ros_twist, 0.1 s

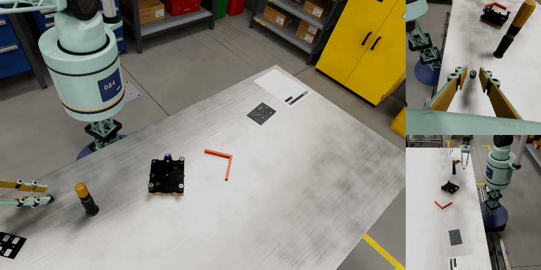R 201 -483 61, 36 61 -71, 86 -52 0, 40. Base. Camera 876 -629 1011, -26 59 -76, 86 50 9

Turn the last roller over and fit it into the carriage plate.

twist: {linear: {x: 0.010, y: 0.002, z: -0.040}, angular: {x: 0.00, y: 0.00, z: 0.00}}
gripper: {position: 0.040}
cmd_vel: {linear: {x: 0.000, y: 0.000}, angular: {z: 0.00}}
